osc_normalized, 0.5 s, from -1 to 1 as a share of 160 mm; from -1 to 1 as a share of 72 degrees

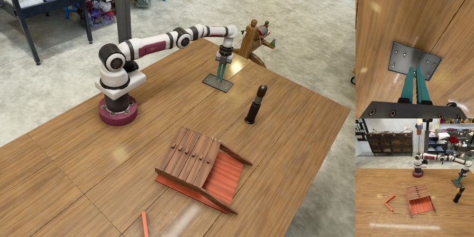R 200 518 38, 9 -15 -98, 92 38 3, 6. Camera 682 -484 829, -41 56 -72, 75 65 8

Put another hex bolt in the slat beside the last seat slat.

[0.266, -0.442, 0.112, -0.365, -0.004, 0.473, 1.00]
